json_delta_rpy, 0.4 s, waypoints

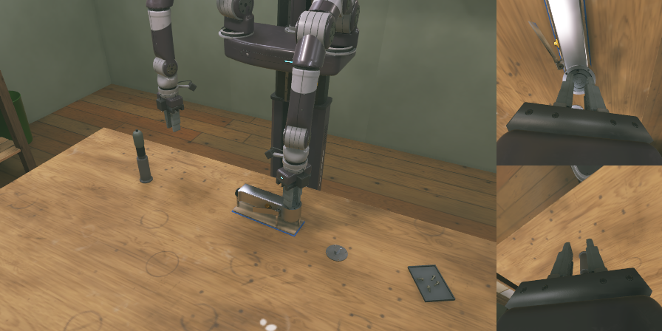R 353 -292 173, 0 0 -100, 33 95 0, 28. L 455 222 98, -1 -2 -100, -92 38 1, 24. Base. Camera 1330 563 861, -72 -40 -56, -48 88 -1

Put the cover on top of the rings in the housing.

{"right": {"position": {"x": -0.1, "y": -0.1, "z": 0.0}}, "left": {"position": {"x": 0.5, "y": 0.1, "z": 11.1}, "rotation": {"roll": 0.0, "pitch": -0.1, "yaw": 0.0}}, "base": {"forward": 0.0, "left": -0.2, "turn_left": 0.0}}
